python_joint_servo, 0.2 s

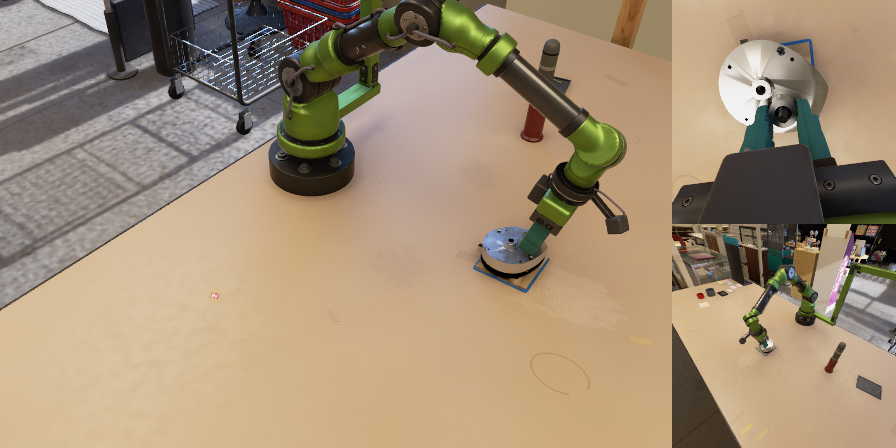R joints 6 47 16 76 -37 89 161, 461 32 63, -26 -3 -96, -9 100 0, 27. Camera 749 -820 841, -48 57 -66, 77 64 0
arm.servo_j([0.099, 0.815, 0.278, 1.326, -0.652, 1.545, 2.803])
arm.gripper.move(0.027)

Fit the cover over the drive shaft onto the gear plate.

arm.servo_j([0.098, 0.817, 0.277, 1.325, -0.652, 1.547, 2.802])
arm.gripper.move(0.000)
